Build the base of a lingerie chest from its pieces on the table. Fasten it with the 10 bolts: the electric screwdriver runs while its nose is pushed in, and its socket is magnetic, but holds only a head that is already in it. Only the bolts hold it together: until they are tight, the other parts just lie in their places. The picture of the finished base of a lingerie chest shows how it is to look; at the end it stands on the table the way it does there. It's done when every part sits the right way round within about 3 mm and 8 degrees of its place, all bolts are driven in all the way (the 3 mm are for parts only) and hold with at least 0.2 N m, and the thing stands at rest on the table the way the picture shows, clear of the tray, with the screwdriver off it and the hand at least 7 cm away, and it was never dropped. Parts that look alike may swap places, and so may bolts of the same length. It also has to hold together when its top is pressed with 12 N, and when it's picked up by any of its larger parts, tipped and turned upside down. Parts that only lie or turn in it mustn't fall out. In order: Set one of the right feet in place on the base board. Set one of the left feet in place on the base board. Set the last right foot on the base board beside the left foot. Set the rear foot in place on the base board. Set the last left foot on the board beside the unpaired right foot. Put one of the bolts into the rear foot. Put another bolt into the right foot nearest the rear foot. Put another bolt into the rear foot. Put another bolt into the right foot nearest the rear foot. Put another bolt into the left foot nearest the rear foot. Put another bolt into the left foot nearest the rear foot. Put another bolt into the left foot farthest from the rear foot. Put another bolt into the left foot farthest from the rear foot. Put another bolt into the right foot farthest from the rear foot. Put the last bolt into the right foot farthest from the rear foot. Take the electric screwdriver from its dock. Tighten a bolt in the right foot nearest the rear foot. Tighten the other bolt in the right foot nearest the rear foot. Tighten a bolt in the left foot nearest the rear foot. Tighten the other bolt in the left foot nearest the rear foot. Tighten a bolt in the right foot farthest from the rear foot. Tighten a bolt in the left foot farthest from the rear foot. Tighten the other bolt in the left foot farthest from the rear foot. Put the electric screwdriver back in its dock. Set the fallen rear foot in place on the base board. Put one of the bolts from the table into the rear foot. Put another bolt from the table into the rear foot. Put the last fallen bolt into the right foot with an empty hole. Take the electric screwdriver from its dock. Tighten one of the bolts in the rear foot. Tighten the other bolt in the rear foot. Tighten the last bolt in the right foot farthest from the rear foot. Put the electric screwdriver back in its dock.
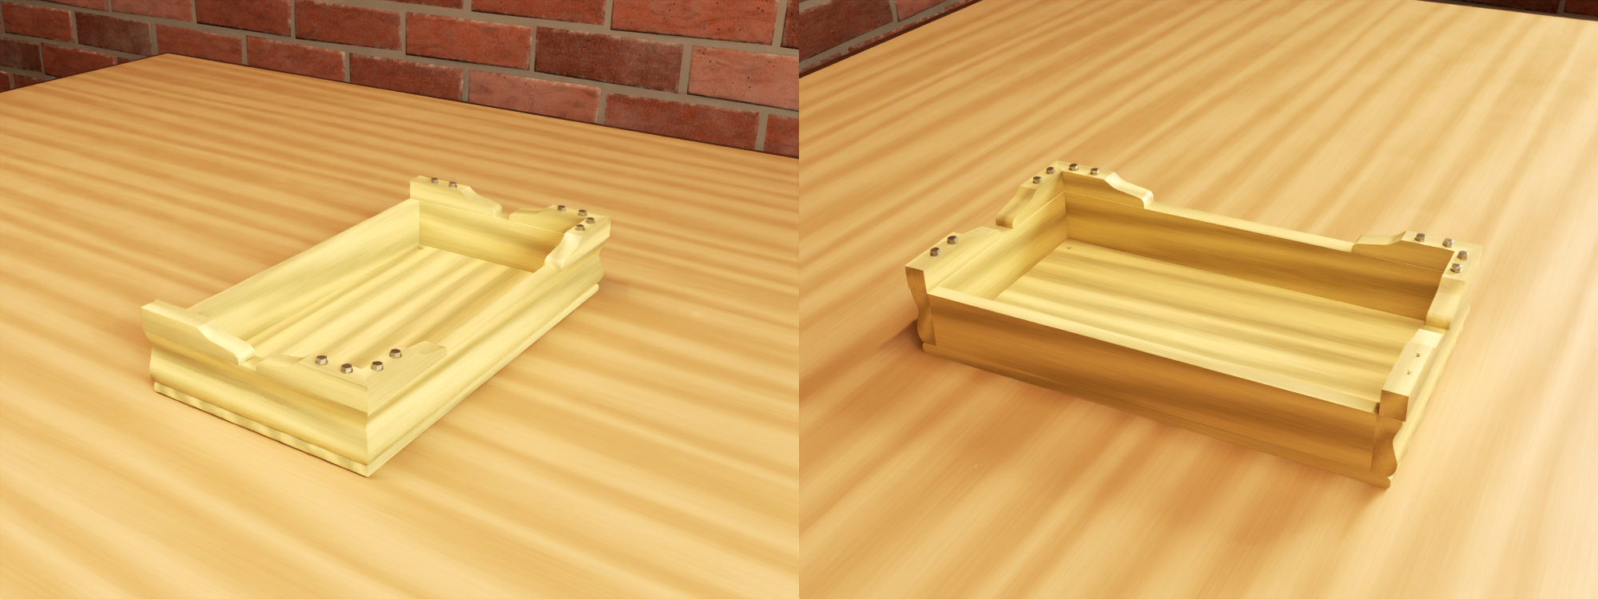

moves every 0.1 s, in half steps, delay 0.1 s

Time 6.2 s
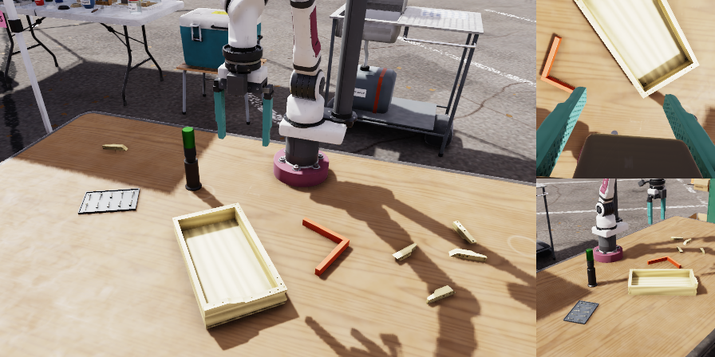C534 R491594423500600500404500529080

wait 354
R496496506500502500500
R485490516500506500500
R470486533501510502500
R454484549501514502500
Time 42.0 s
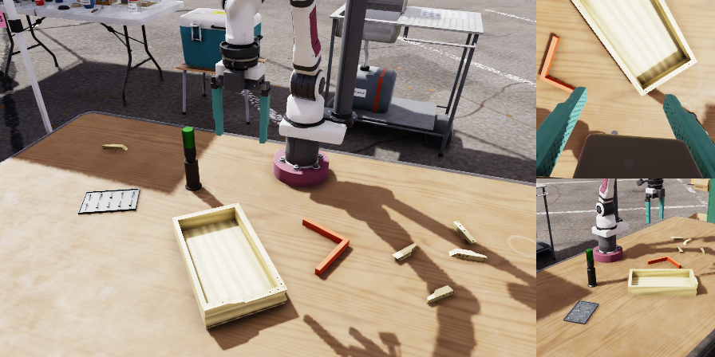C534 R489592425500600500405500532080

R442484562501518504468
R431488573501522504500
R427492579500522504500
R426498581500522504500
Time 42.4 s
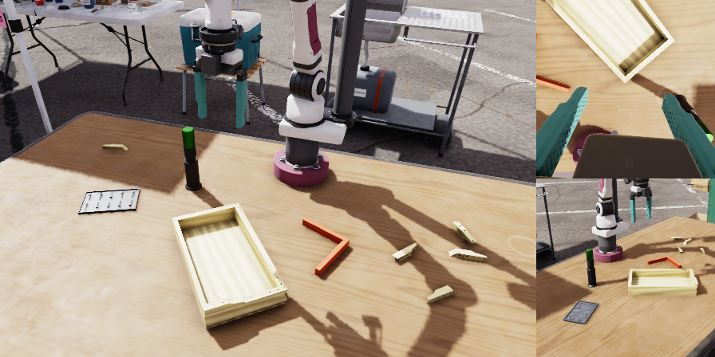C534 R477590439498600499410499544070

R426500581502522506500
R424504582502524506500
R426506581502524506500
R426510581502524506500
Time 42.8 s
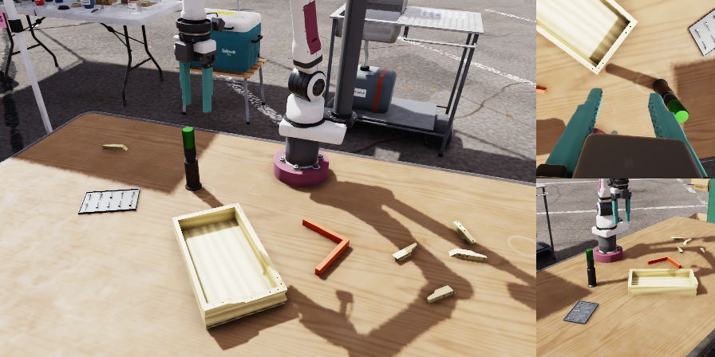C534 R462590455496600499418497558048

R425514579502522506500
R426516581502522506500
R426516581502524506500
R426518581500524506500
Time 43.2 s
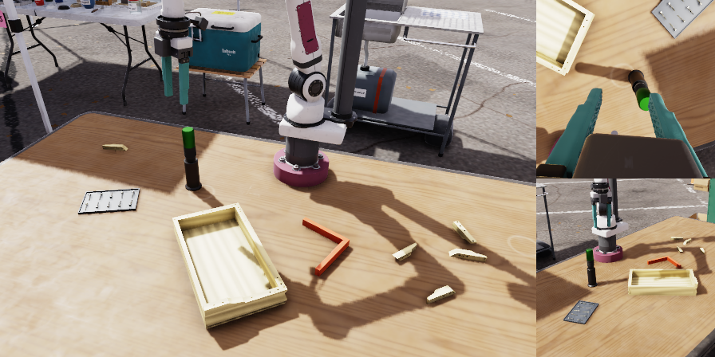C534 R447593472493600500429495570048

R425520579500524504500
R425522579500524506500
R425526579500524506500
R427530579500522506500
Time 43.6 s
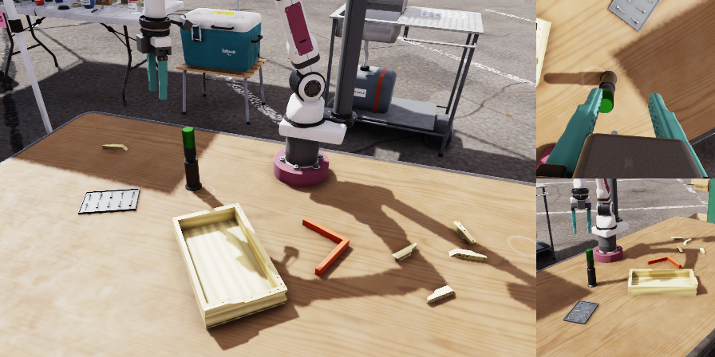C534 R433597488491600500442495581048

R427532579500522506500
R429534578500524506500
R429538578500524506500
R430542575498522507500
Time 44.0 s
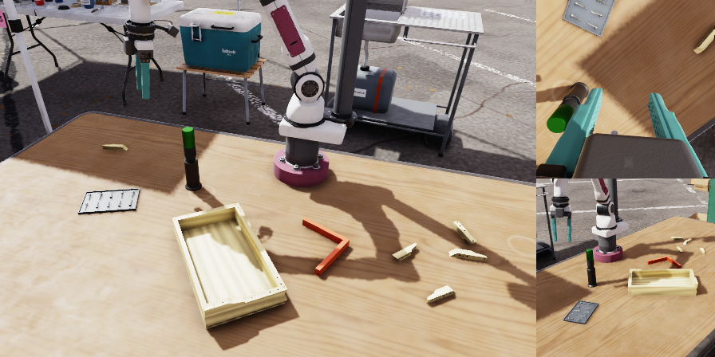C534 R418603504488599500456494589048

R431546573498522505500
R432548570498524505500
R434554570500524506500
R436560569498524507500
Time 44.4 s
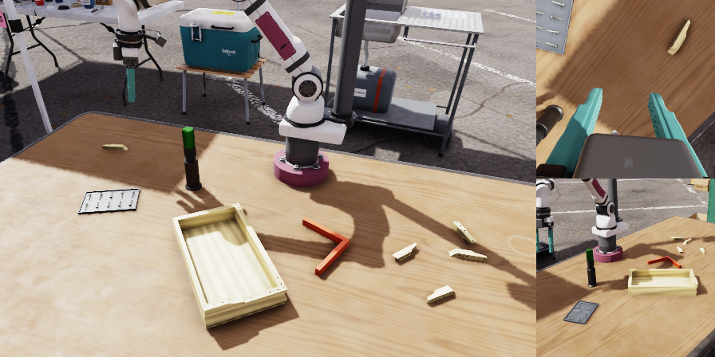C534 R405613519486599500471496596048

R439566566498522507500
R443572560498522507500
R448578554498522507500
R452584550498524507500
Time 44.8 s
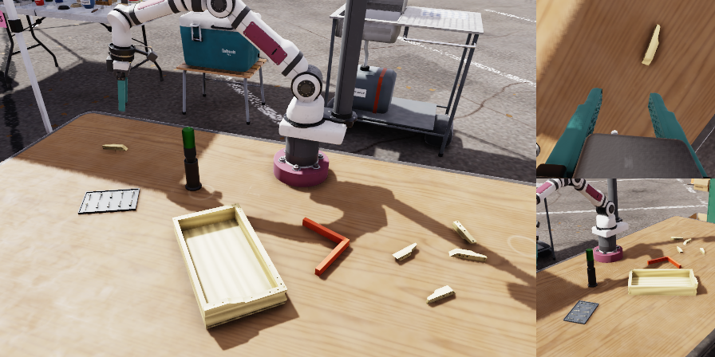C534 R393626532484599501486497599048

R459590543498524505500
R466594534496522506500
R473590525496520508500
R481578518498516507500
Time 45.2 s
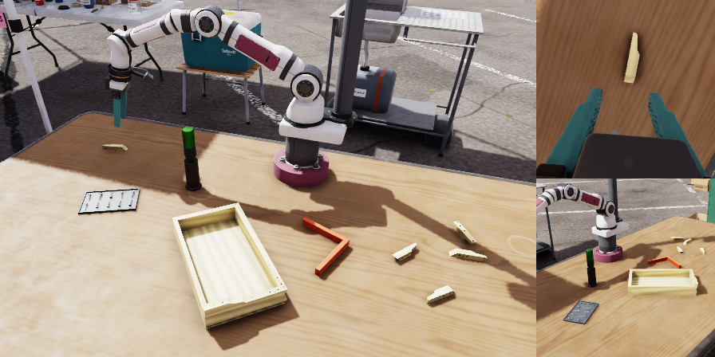C534 R385644540481598501502499600048

R489562511500510504500
R493542505501506502500
R496524501
hold
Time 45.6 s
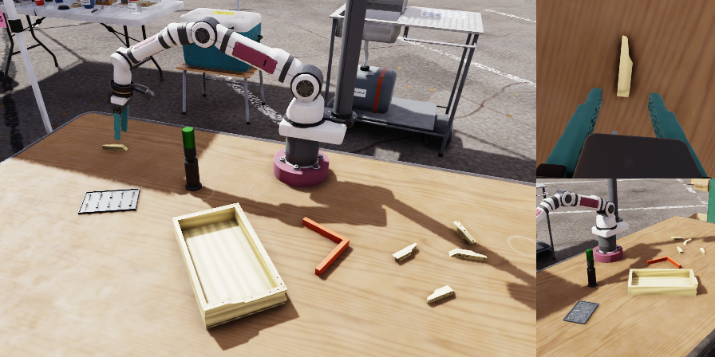C534 R383656542480598502509500600048

hold
R500500500
R500502500
hold
hold
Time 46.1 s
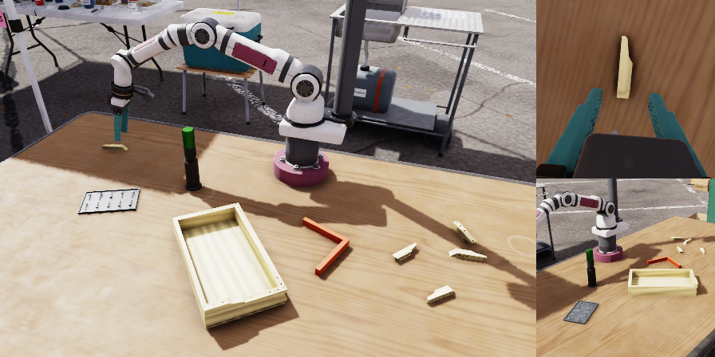C534 R383656542479598502509500600048

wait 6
R500500500498500501490
R500508500
R500518500
R499528498
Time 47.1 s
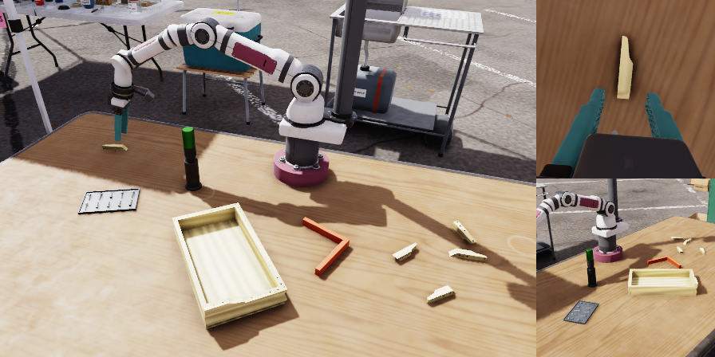C534 R383657542479598501509501600038

R499536498
R499536498
R499532498
R499524498
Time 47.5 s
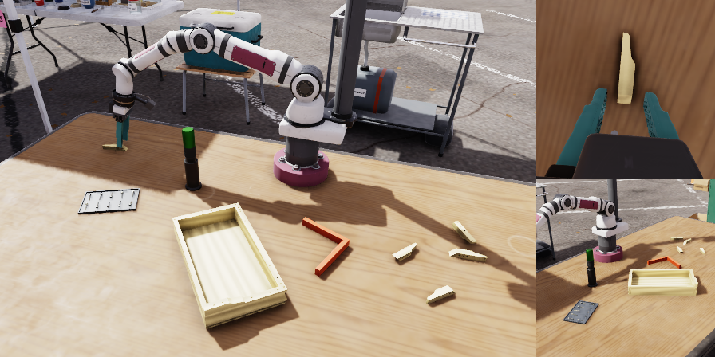C534 R383664542479598501509501600038

R500514500
R500508500
R498502501
hold
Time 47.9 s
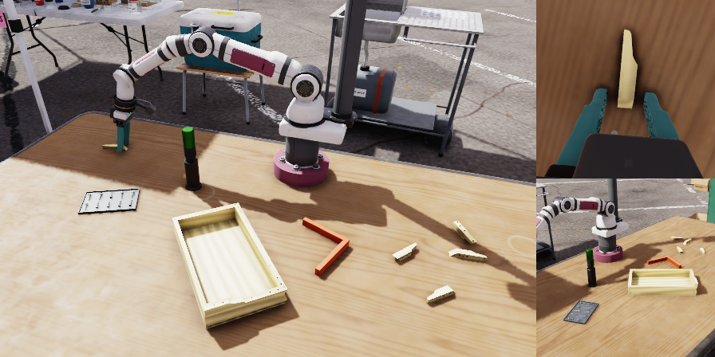C534 R383667542479598501509501600038

R500498500500500500462
hold
R500500500
hold
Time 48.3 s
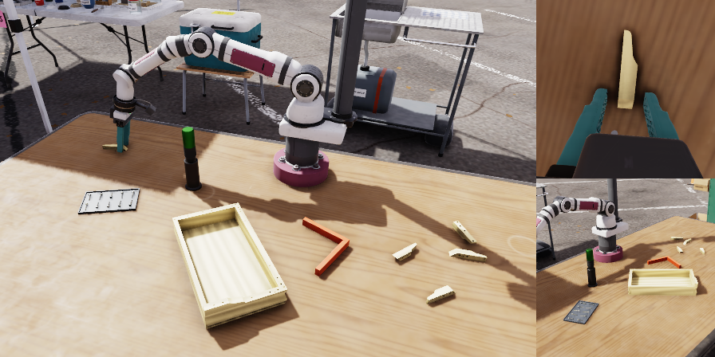C534 R383667541479598501509501600031

hold
hold
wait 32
R502492499
R503480497501500502500
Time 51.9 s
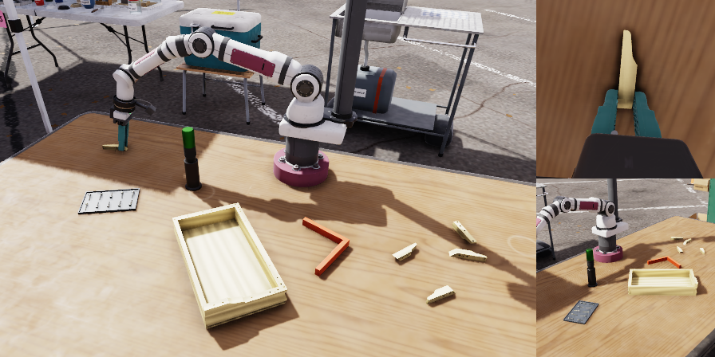C534 R383667542479598501509501600016

R509462490503498503500
R518448478507496502500
R527438464511494502500
R533434451515494505500
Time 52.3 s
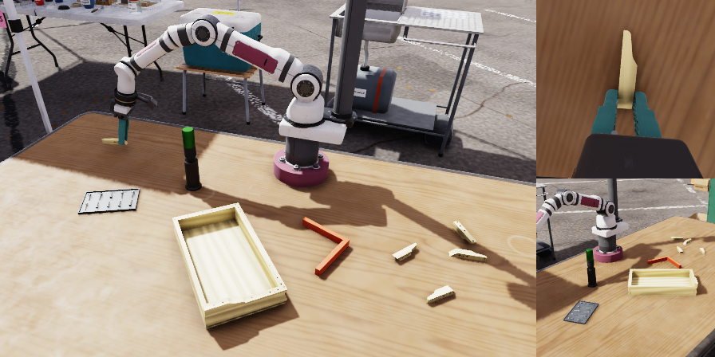C534 R385659538476597504507497600016

R540436436515492505500
R545442426517492504500
R549450420517490504500
R550458417517492504500
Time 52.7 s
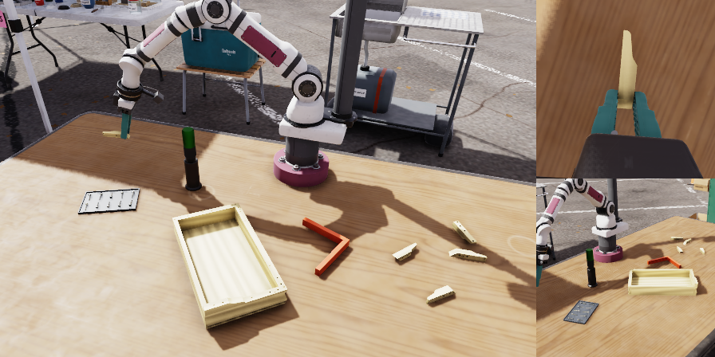C534 R394646525471595514502486599016

R553464414517492504500
R556470415518492504500
R558476416518492504500
R558480416518492502500
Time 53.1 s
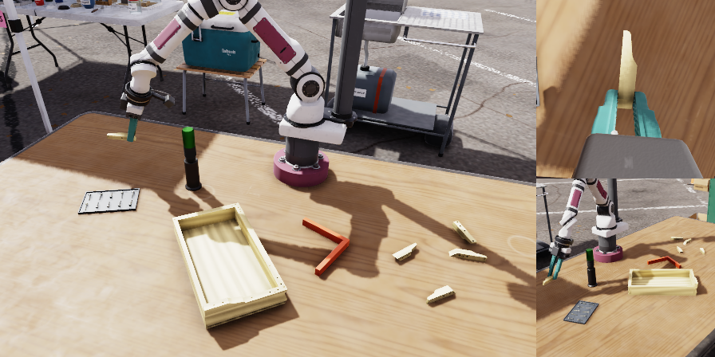C534 R405639508466591524497474596016

R563484417518492502500
R565488418518492502500
R570490420518492504500
R571492422518492504500
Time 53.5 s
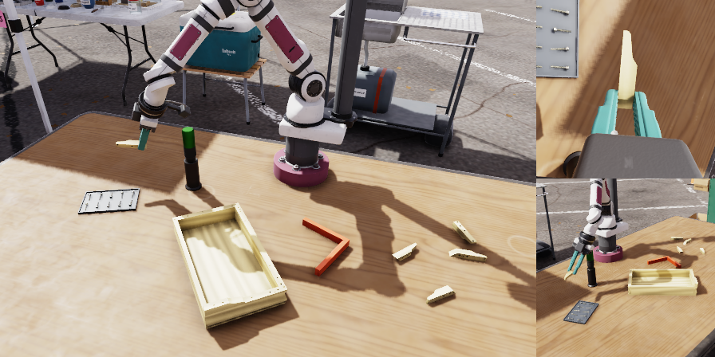C534 R418636491462586533492461592016

R572496424518494502500
R575498427518494502500
R578500430518494502500
R582502433520494501500
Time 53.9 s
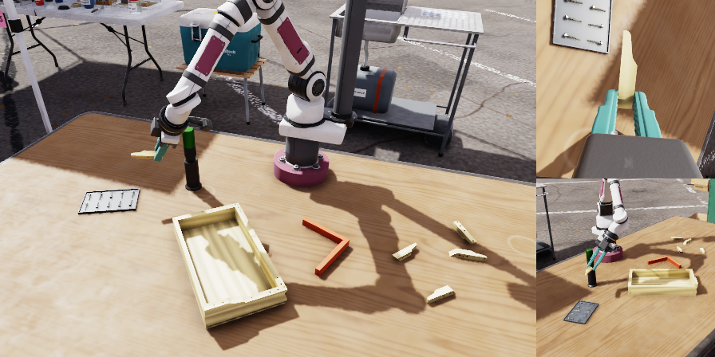C534 R433635475457580542489449586016

R584506434520494501500
R585508436520494501500
R586508440519494499500
R587510442519496499500
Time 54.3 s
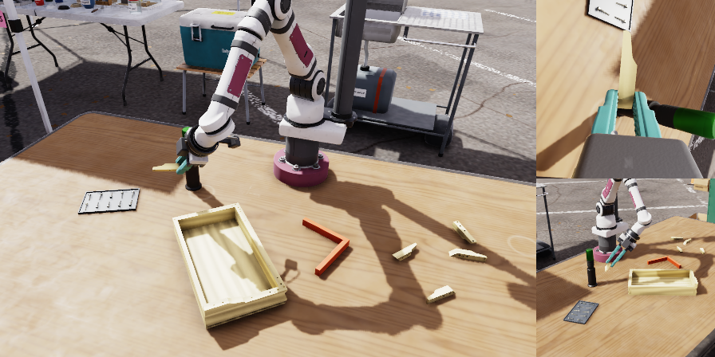C534 R450636462454573551486438577016

R590512445520496501500
R591516447522496500500
R592520450521496499500
R593524452519496499500
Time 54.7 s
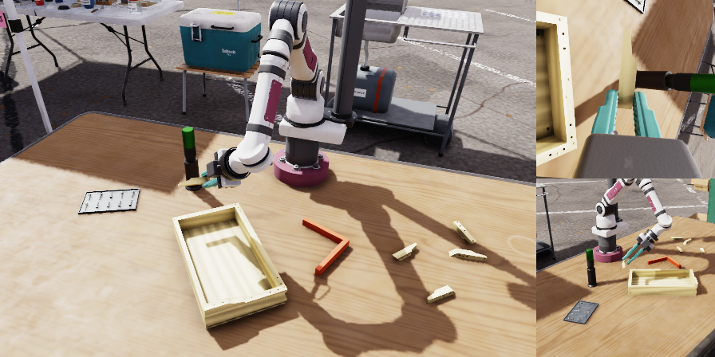C534 R467638451451564559484427566016

R591526453519496499500
R589530452521496499500
R586534451521496499500
R580536451519498499500
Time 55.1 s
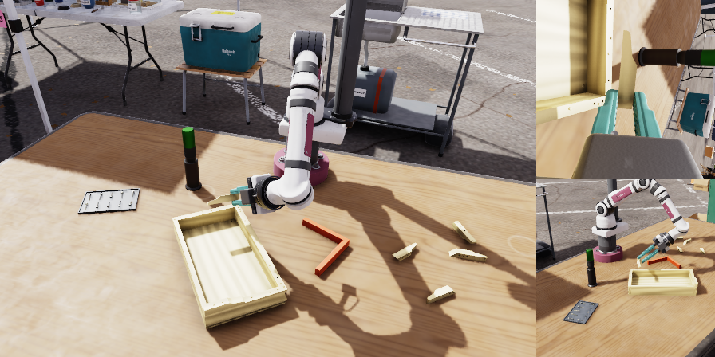C534 R486643441449555566482418554016

R567538458515498499500
R553538465513498500500
R534532477508498499500
R518522487504500499500
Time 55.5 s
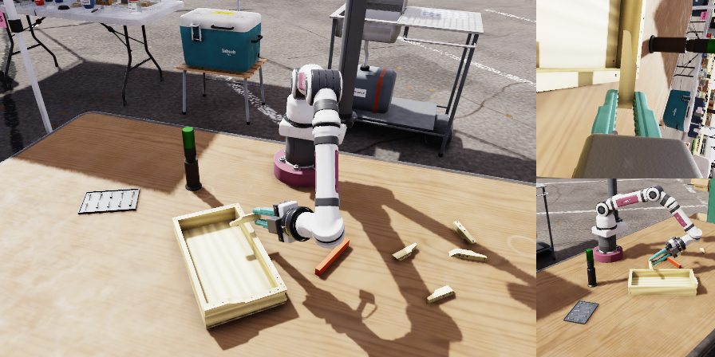C534 R498650433448547571482412544016

R506512493
hold
R500502500
hold
hold
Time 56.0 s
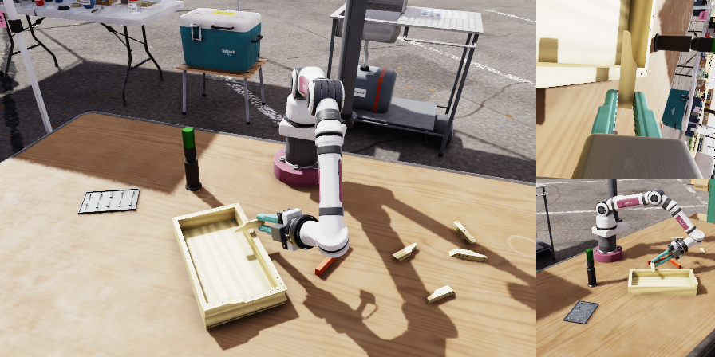C534 R499652431448547571481412544016

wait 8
R499504498501500502500
R499506498
R499508498
R497508499
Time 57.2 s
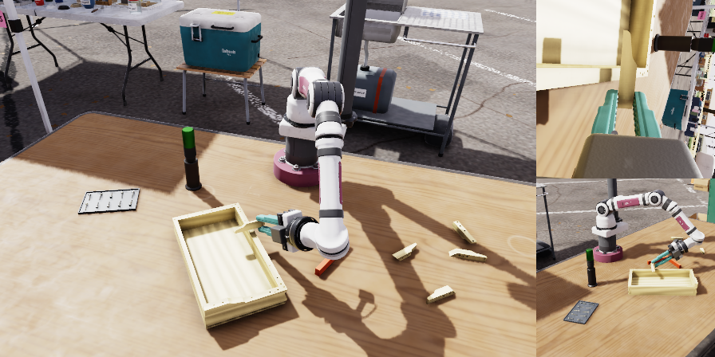C534 R499653431448546572482412544016

R498508501
R500506500498500501526
hold
hold
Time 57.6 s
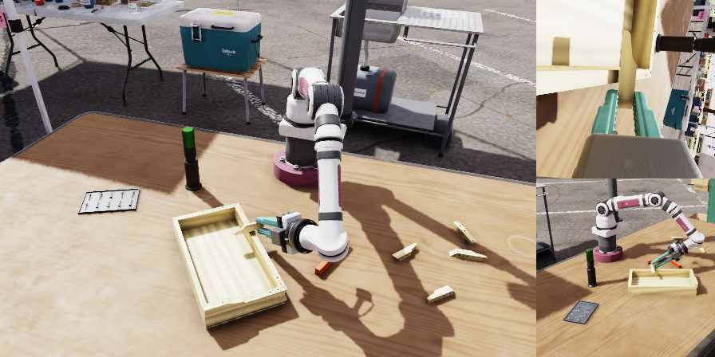C534 R499655431448546571482412544016

hold
hold
hold
hold
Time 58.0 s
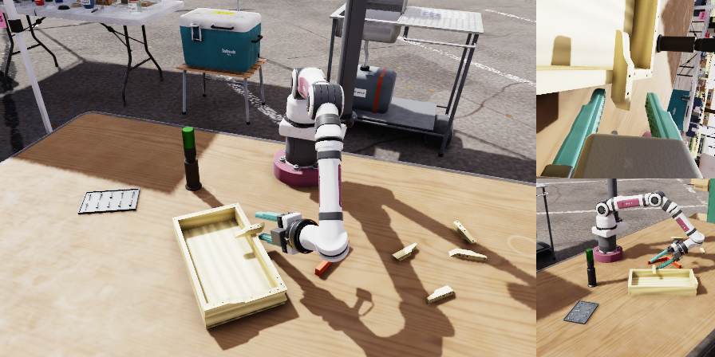C534 R499655431447547571482412544042

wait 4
R503498497
R507494491
R511488485497500497500
R513484482489500493500
R508478482476502488500
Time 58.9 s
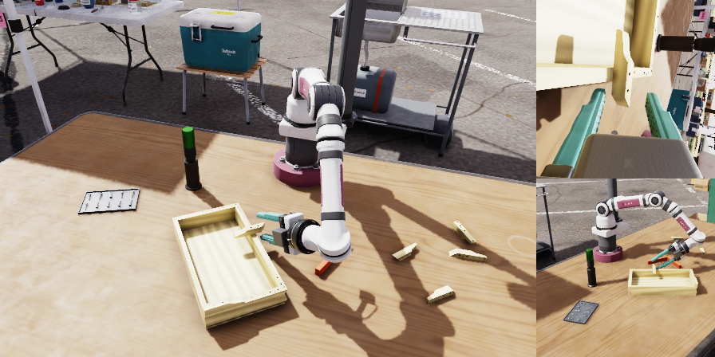C534 R500653429448547571481413545042

R504474488464502479494
R497474493455504470500
R492474496447506467500
R487474499444508463500
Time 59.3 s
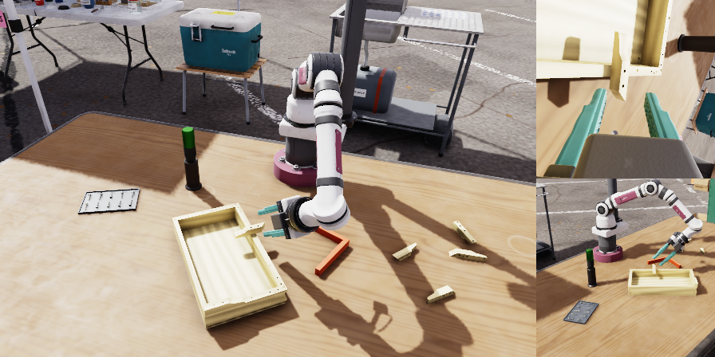C534 R501649427457569558471429564036

R483478500443508462500
R479486501443508462500
R478494504446508465500
R480504503456506469500
